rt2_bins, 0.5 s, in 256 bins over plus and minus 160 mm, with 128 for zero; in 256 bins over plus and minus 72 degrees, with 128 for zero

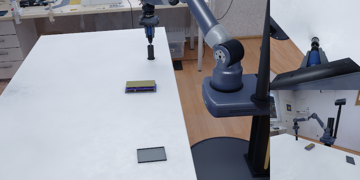R 419 -475 153, -1 1 -100, 96 -29 -1, 28. Base. Camera 447 1427 900, 4 -86 -51, -100 0 -8

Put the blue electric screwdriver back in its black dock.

0 128 128 115 128 128 128 255 128 128 128
